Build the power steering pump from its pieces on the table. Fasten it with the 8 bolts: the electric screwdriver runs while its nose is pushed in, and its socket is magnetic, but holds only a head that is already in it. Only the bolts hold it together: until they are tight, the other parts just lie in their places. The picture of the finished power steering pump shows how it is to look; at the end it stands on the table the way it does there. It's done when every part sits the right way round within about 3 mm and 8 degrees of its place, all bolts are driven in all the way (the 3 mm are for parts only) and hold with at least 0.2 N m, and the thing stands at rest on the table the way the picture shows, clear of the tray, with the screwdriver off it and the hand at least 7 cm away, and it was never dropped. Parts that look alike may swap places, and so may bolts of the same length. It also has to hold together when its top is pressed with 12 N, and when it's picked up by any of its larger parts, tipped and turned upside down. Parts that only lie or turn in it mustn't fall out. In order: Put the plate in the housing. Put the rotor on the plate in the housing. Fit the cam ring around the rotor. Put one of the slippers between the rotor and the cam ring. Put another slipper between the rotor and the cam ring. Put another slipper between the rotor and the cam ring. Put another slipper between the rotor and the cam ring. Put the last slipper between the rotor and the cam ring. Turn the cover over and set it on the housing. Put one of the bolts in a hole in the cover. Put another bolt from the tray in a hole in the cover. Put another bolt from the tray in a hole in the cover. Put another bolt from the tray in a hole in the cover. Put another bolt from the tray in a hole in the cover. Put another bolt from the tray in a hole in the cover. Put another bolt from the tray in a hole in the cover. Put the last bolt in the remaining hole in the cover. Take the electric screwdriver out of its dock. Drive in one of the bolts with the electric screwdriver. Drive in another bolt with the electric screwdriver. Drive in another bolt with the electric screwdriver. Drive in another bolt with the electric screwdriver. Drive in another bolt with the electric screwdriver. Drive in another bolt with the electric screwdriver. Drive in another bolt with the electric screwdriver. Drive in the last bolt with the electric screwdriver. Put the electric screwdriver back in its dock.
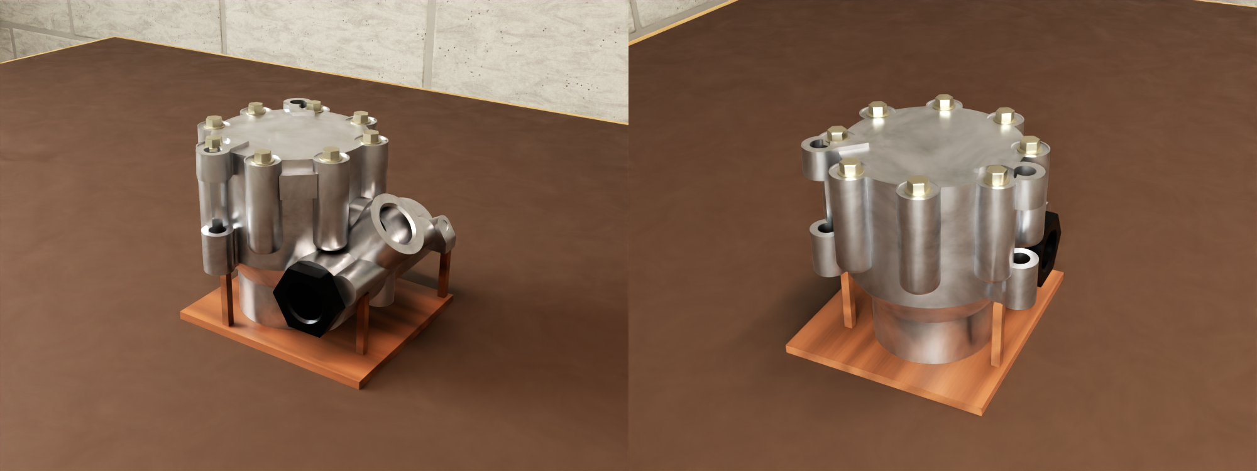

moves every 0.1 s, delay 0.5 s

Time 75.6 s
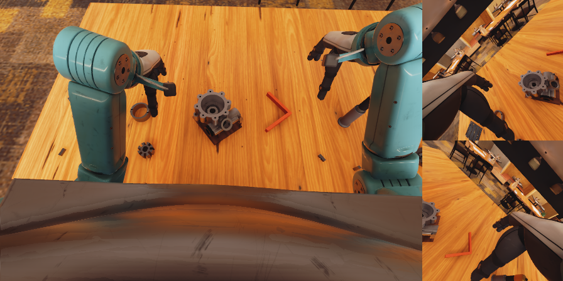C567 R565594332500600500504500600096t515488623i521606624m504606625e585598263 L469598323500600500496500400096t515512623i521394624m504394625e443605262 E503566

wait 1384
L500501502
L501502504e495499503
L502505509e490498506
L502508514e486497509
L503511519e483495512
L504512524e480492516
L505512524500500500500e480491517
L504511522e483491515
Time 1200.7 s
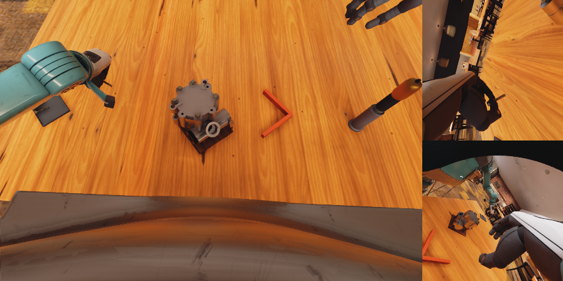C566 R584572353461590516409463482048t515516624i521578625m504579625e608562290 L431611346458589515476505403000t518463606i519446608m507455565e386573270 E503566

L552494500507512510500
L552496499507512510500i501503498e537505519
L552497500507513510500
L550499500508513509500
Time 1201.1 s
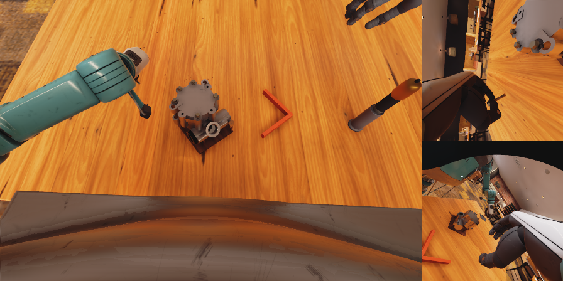C566 R584572353460590516409463482048t515516624i521578625m504579625e608562291 L453606346447580529458505410000t518463606i519446608m507455565e400580281 E503566

L548502500508512508500
L541505500507510506500
L533508500506509505500
L523509500504507504500i500503499e514500504
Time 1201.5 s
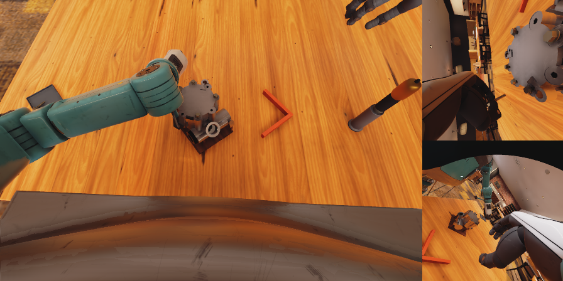C566 R584572353460590516409463482048t515516624i521578625m504579625e608562291 L475603347443568546442506419000t518462606i519446608m507455565e416584290 E503566

L515509500502504502500
L508507501501502500500
L503506500
hold
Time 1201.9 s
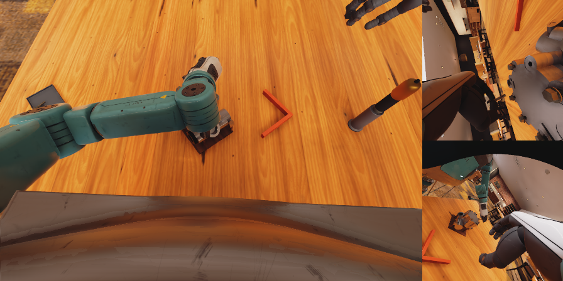C566 R584573353460590516409463482048t515516624i521578625m504579625e608562291 L493604347444556562429507430000t518462606i519446608m507455565e430586294 E503566

hold
hold
L500500500
hold
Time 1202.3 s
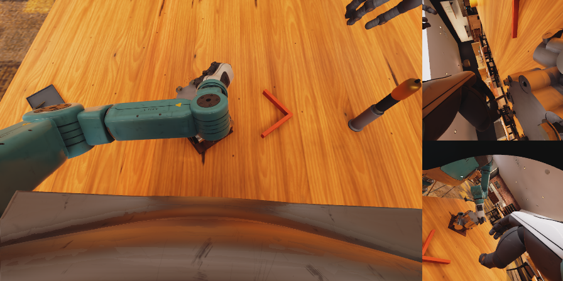C566 R584572353460590516409463482048t515516624i521578625m504579625e608562290 L499607348446552567425507434000t518463606i519446608m507455565e435586295 E503566

hold
hold
hold
hold
hold
L500500500500500501500
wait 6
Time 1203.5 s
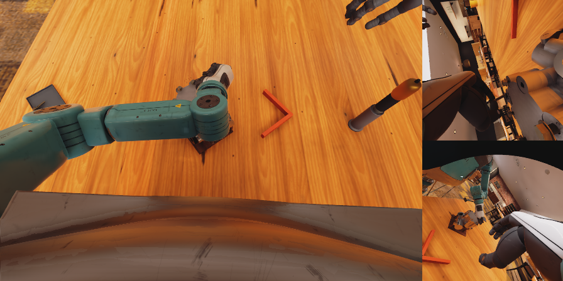C566 R584572353460590516409463482048t515516624i521578625m504579625e608562291 L499608348446552567425507434000t518463606i519446608m507455565e435586295 E503566

hold
hold
Lt500498499
hold
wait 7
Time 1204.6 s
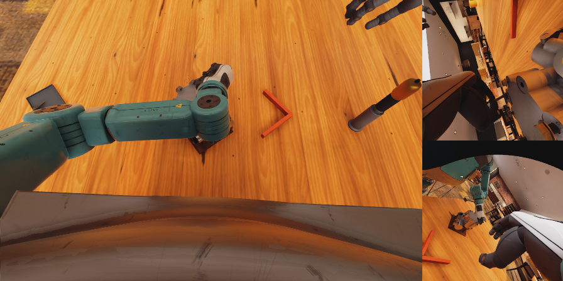C566 R584572353460590516409463482048t515516624i521578625m504579625e608562291 L499608348446552567425506434000t518463606i519446608m507456565e435586295 E503566

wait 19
Li501503498
hold
hold
hold
hold
hold
hold
hold
hold
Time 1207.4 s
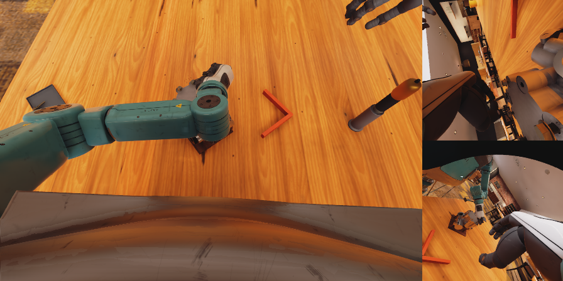C566 R584572353460590516409463482048t515516624i521578625m504579625e608562291 L499608348446552567425506434000t518463606i519447608m507456565e435586295 E503566

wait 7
L500501500
L500502500498501499500
L500503500497501499500
L500503501497501499500
L500503501497501500500
L500503500
L500502500
L499502501
L499501501501500500500
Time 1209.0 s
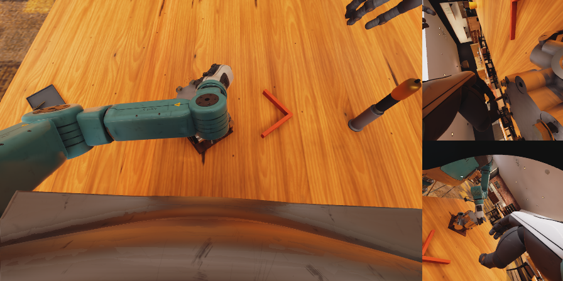C566 R584572353460590516409463482048t515516624i521578625m504579625e608562291 L499609348447554566424505435000t518463606i519447608m507456565e434586295 E503566

L499501501t501497499
L500501500503500502500
L501501499505500505500
L502501497507500506500
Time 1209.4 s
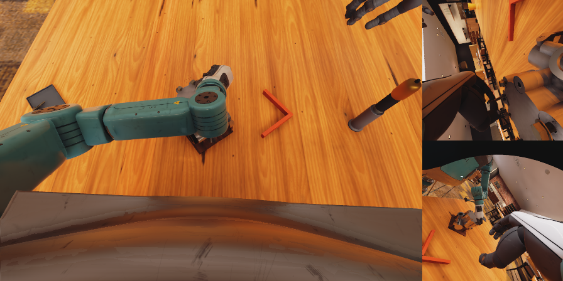C566 R584572353460590516409463482048t515516624i521578625m504579625e608562291 L500610348448555565424504435000t517463606i519447608m507456565e434586295 E503566

L503500497508500506500
L503501497509500506500
L502501497509500507500
L501502497507500506500
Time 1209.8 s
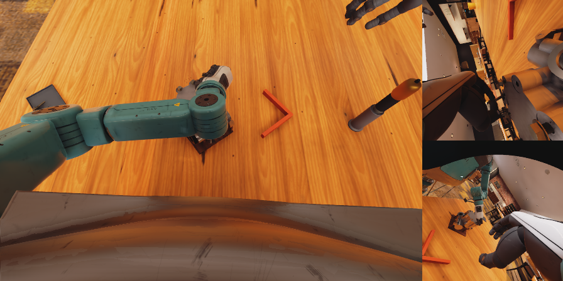C566 R584572353460590516409463482048t515516624i521578625m504579625e608562291 L499610348447552567424505436000t518462606i519447607m507456565e434586295 E503566

L502502498505500505500
L501501499503500503500
hold
hold
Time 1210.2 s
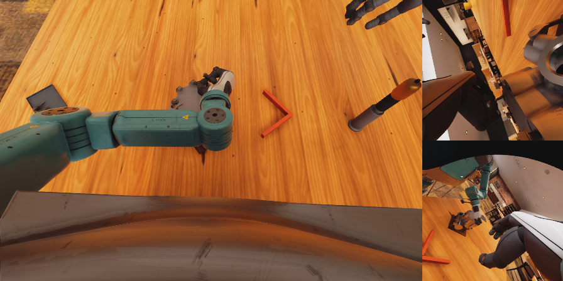C566 R584572353460590516409463482048t515516624i521578625m504579625e608562291 L500610347443539572423505436000t518462606i519447608m507456565e437587294 E503566

hold
hold
hold
hold
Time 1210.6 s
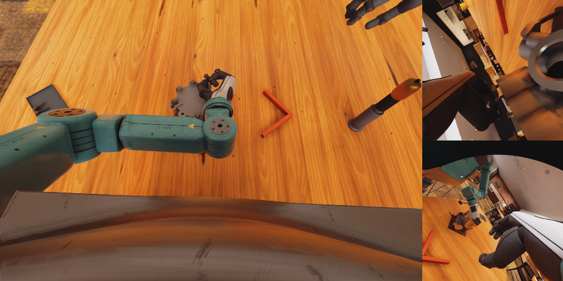C566 R584572353460590516409463482048t515516624i521578625m504579625e608562291 L501609346441530574423505436000t518462606i519447608m507456565e439588294 E503566

hold
hold
hold
hold
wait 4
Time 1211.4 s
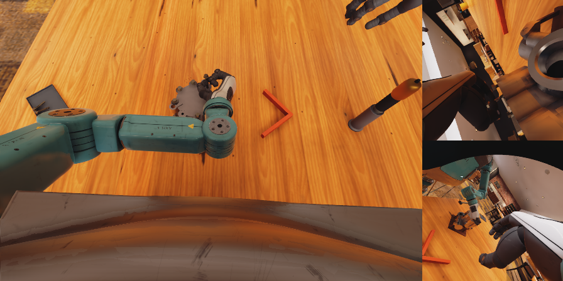C566 R584572353460590516409463482048t515516624i521578625m504579625e608562291 L500609346441531574423505436000t518462606i519447608m507456565e439588294 E503566

hold
hold
hold
hold
Lt502498499
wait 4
Lt500497499
hold
hold
hold
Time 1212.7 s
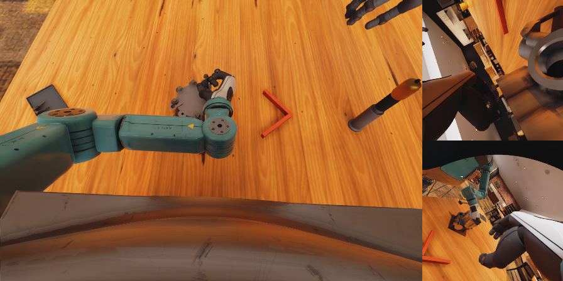C566 R584572353460590516409463482048t515516624i521578625m504579625e608562291 L500609347441531574423505436000t519462606i519447608m507456565e439588294 E503566

hold
hold
hold
hold
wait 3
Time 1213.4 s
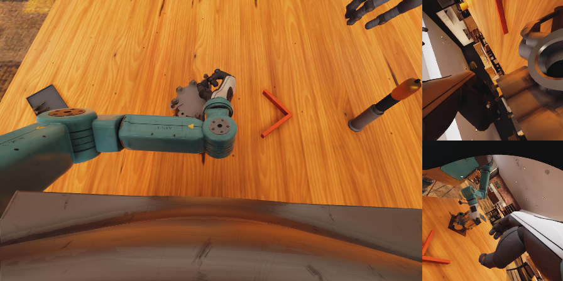C566 R584572353460590516409463482048t515516624i521578625m504579625e608562291 L500609346441531574423505436000t518462606i519447608m507456565e439588294 E503566

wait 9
L500499500
L500497501501500499500
L499496502501499497500
L498497503500499496500
L498498502500499496500
L498498502500499497500
hold
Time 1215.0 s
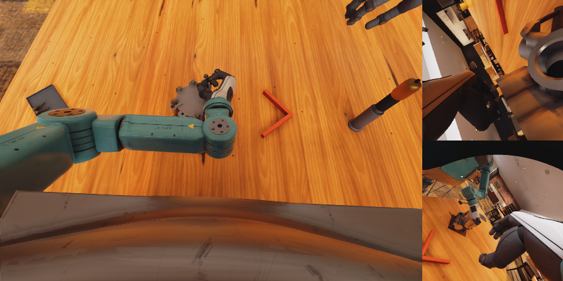C566 R584572353460590516409463482048t515516624i521578625m504579625e608562291 L500609346441531574423505436000t518462606i519447608m507456565e439588294 E503566

L500500500
hold
hold
hold
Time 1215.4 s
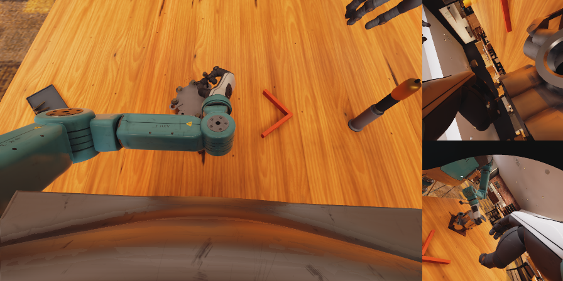C566 R584572353460590516409463482048t515516624i521578625m504579625e608562291 L500608347441533574424509436000t518462606i519447608m507456565e438588294 E503566

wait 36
L501501500498500500500
L501502499497501500500
L501503499496501500500
L500504500496501500500e499497502
L501503500
L500502500
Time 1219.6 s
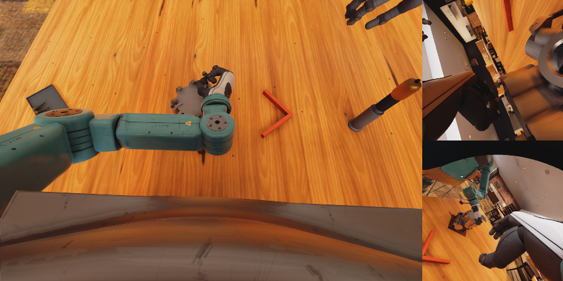C566 R584572353460590516409463482048t515516624i521578625m504579625e608562291 L500608348441534573425510435000t518462606i519447608m507456565e438588294 E503566

L500502500
L499501501
L499501501501500500500
L499500501502500501500
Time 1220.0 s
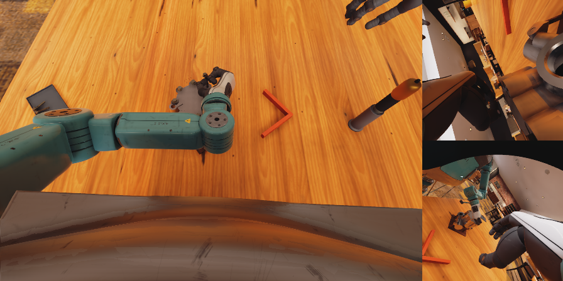C566 R584572353460590516409463482048t515516624i521578625m504579625e608562291 L500609347442538572424506436000t518462606i519447608m507456565e437587294 E503566

L500500500504500503500t501498499
L502500498507500505500
L503501497508500507500
L502501497508500507500
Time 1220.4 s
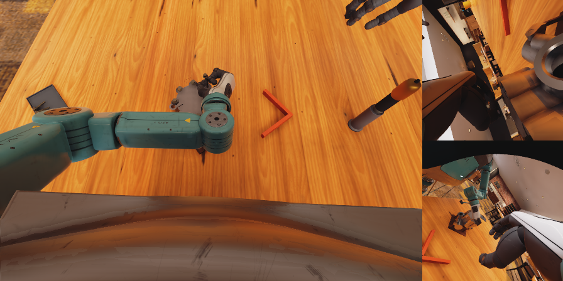C566 R584573353460590516409463482048t515516624i521578625m504579625e608562291 L500610347442538572424506436000t518462606i519447608m507456565e437587294 E503566

L502501498508500507500
L502502498508500506500
L502502498507500505500
L501501498505500503500
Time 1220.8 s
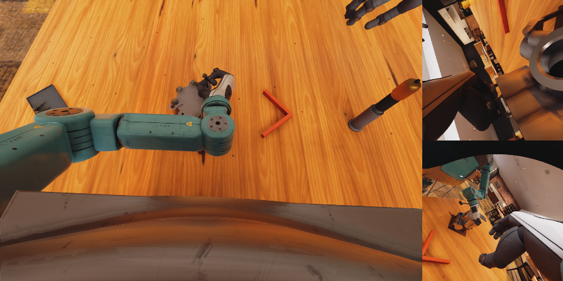C566 R584572353460590516409463482048t515516624i521578625m504579625e608562291 L500610347441531574423507436000t519462606i519447608m507456565e438588294 E503566

L500500499502500502500
L500500500
Lt500497499
hold
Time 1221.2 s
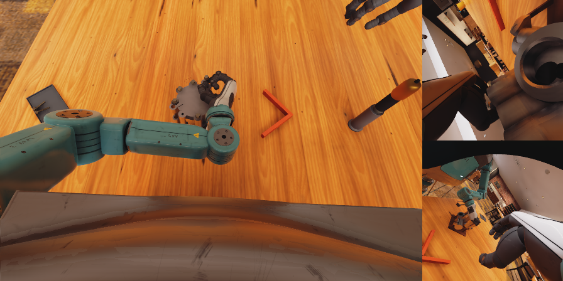C566 R584572353460590516409463482048t515516624i521578625m504579625e608562291 L501610346438516577423507437000t519463606i519447608m507456565e441588293 E503566

hold
hold
hold
hold
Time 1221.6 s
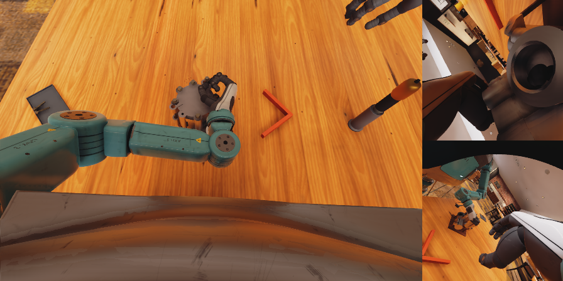C566 R584572353460590516409463482048t515516624i521578625m504579625e608562291 L501610346438511578423507437000t519463606i519447608m507456565e442589293 E503566

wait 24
Lt500495498i501504498m500500501
L500501500t500490495i501509495
Lt501486492i502513492m500500499
L500501500i502513491
L501501500t501491495i502509495
Lt500498499i500502499m500500501
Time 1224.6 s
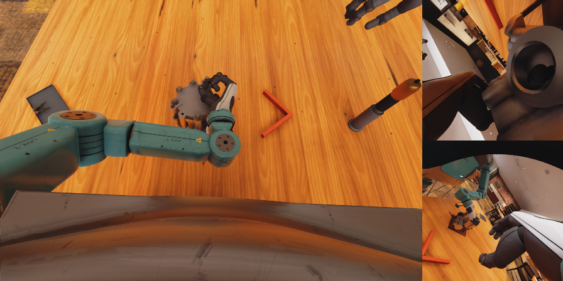C566 R584572353460590516409463482048t515516624i521578625m504579625e608562291 L501610346438511578423507437000t519462606i519447608m507456565e442589293 E503566

L500501501t500501500i500499500
Lt500502500i499498500
Lt500502500i500497500
Lt500504500i499495500m500500501
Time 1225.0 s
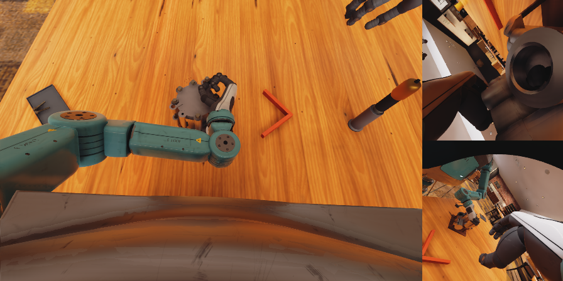C566 R584572353460590516409463482048t515516624i521578625m504579625e608562291 L501610346438511578423507437000t518462606i519447608m507455565e442589293 E503566

Lt500507500i499491499m500501504
Lt500505500m500501505
Lm500500506
Lm499500504
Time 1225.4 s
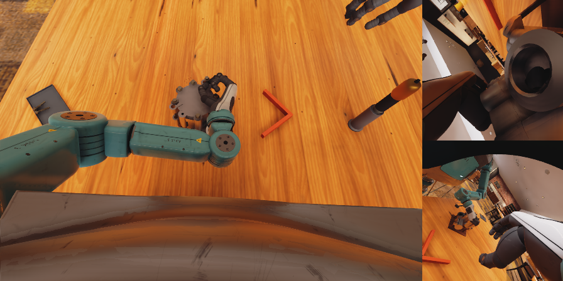C566 R584572353460590516409463482048t515516624i521578625m504579625e608562291 L501611346438511578423507437000t518463606i519446608m507455566e442589293 E503566

Lm499500503
hold
Lm500500501
hold
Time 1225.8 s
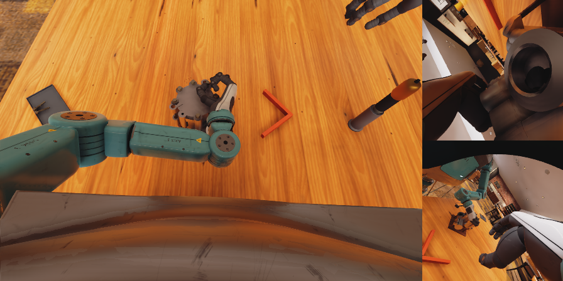C566 R584572353460590516409463482048t515516624i521578625m504579625e608562291 L501611346438511578423507437007t518469606i518438607m507456569e442589293 E503566

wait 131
L500499500
L500497500
L499494500500499499500
L495491500499498499500
L490489500497496498500e494495505
L482488501496493496500
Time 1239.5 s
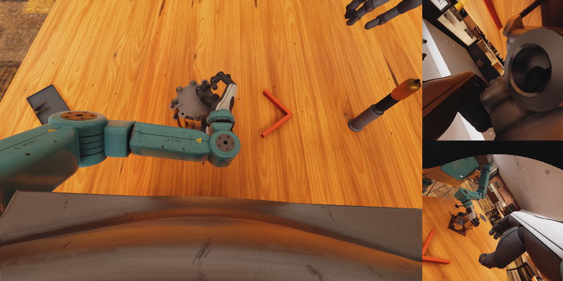C566 R584572353460590516409463482048t515516624i521578625m504579625e608562291 L501611346438511578423507437008t518469606i518436607m506457574e442589293 E503566

L475489502495491495500t500498500i500502500
L468492502493488493500i500501500
L463496502493486491500t500495499i500504499m500500498
L461499502493485490500t500493497i501506497m500500497e481507489
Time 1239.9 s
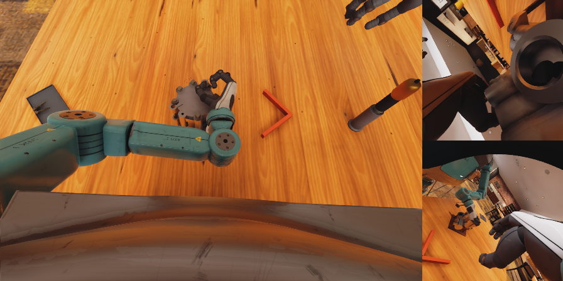C566 R584573353460590516409463482048t515516624i521578625m504579625e608562291 L500609346437512577423507436008t518469606i518436607m506457574e441589293 E503566

L460501502493485490500i501506497m500500497e481509486
L459502502493485490500m500500497e483512482
L458502502494485490500t499505503i499497503m500500502
L457504501495485489500m500500502
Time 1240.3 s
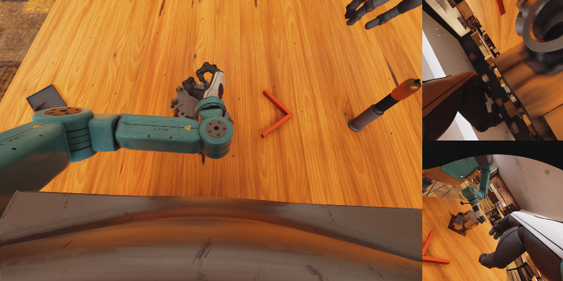C566 R584572353460590516409463482048t515516624i521578625m504579625e608562291 L490605346429523567432507427007t518468606i518437607m506457574e436587294 E503566

L457505502495485489500
L458505503496485489500m500500502
L459505503496485488500i500499500m500500502
L458506502497484488500
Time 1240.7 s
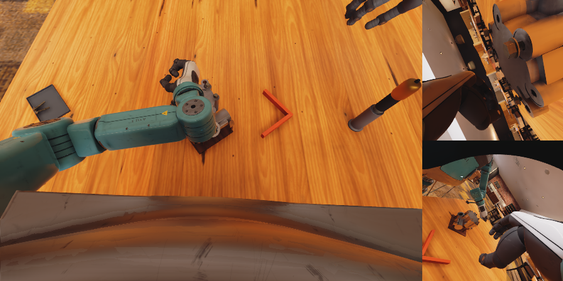C566 R584572353460590516409463482048t515516624i521578625m504579625e608562291 L473605347422540548451507413000t518461603i519443605m506457570e428591288 E503566

L457507502498484488500
L457507502499485488500
L457506502499485488500
L457507502500485488500e479494488
